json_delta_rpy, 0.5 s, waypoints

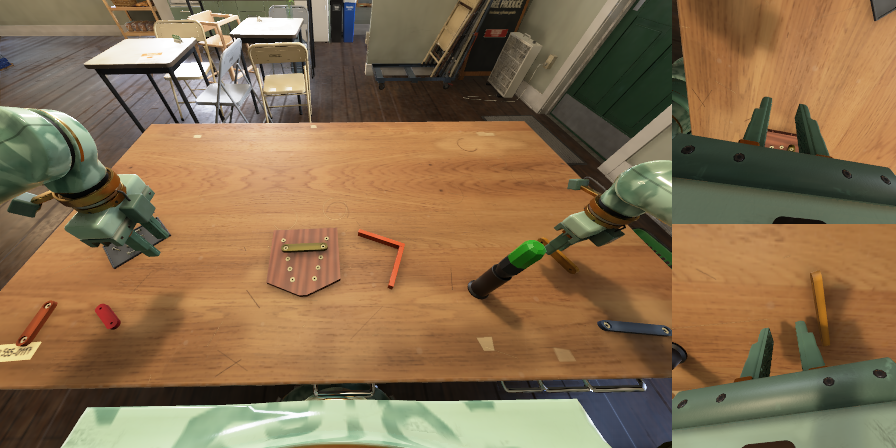R 446 -548 66, 0 0 -100, 28 -96 0, 28. L 399 339 182, 0 0 -100, 100 4 0, 29. Base. Camera 166 -1 543, 60 -1 -80, -1 -100 0

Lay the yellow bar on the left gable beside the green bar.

{"right": {"position": {"x": 5.7, "y": -7.2, "z": -3.3}, "rotation": {"roll": 0.0, "pitch": 0.0, "yaw": 0.3}, "grip": 0.21}, "base": {"forward": 0.0, "left": -0.1, "turn_left": 0.0}}
